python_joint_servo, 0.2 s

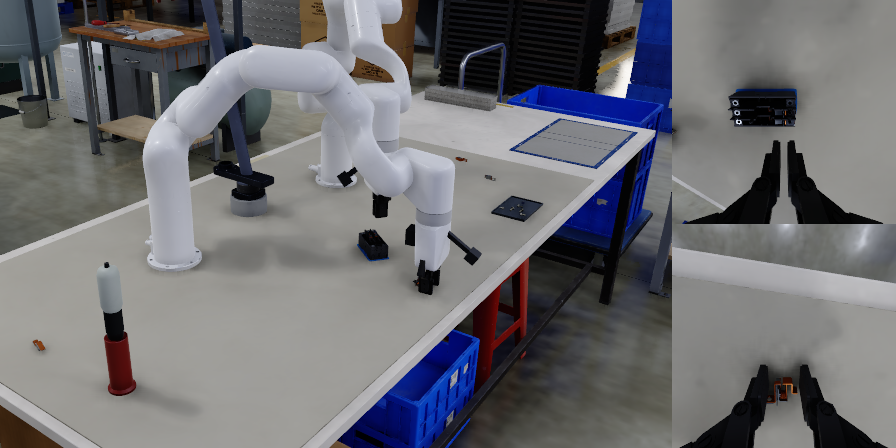R joints 43 42 -25 96 27 47 -2, 609 -89 26, -1 6 -100, 15 -99 -6, 33. L joints 33 7 9 130 -3 42 -84, 402 30 105, 1 0 -100, -79 61 -1, 7. Camera 1234 -1352 788, -52 75 -41, 82 58 2
right.servo_j([0.756, 0.737, -0.429, 1.667, 0.466, 0.828, -0.042])
right.gripper.move(0.033)
left.servo_j([0.575, 0.128, 0.152, 2.274, -0.047, 0.736, -1.469])
left.gripper.move(0.007)

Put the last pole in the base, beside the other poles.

right.gripper.move(0.000)
left.gripper.move(0.009)
